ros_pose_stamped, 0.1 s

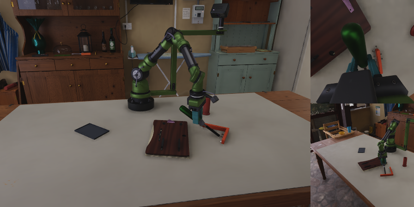R 379 244 68, -9 11 -99, -75 64 14, 32. Camera 1257 -93 507, -92 14 -36, 15 99 0
pose: {position: {x: 0.3786, y: 0.2444, z: 0.0683}, orientation: {x: 0.416, y: -0.906, z: -0.071, w: 0.019}}
gripper: {position: 0.0324}

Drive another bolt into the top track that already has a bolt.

pose: {position: {x: 0.3783, y: 0.2448, z: 0.0714}, orientation: {x: 0.424, y: -0.904, z: -0.053, w: 0.016}}
gripper: {position: 0.0225}
